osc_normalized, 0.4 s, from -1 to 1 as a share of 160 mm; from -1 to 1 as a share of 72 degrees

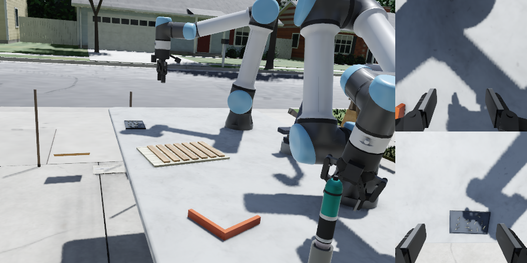R 479 -499 231, -1 0 -100, 0 100 0, 85. L 263 595 106, -3 -27 -96, -61 77 -20, 63. Camera 846 1185 443, -31 -91 -26, -95 31 7

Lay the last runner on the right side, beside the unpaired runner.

[0.000, 0.000, 0.000, 0.000, 0.000, 0.000, -1.00, -0.285, 0.523, -0.038, -0.032, -0.079, -0.108, -0.46]
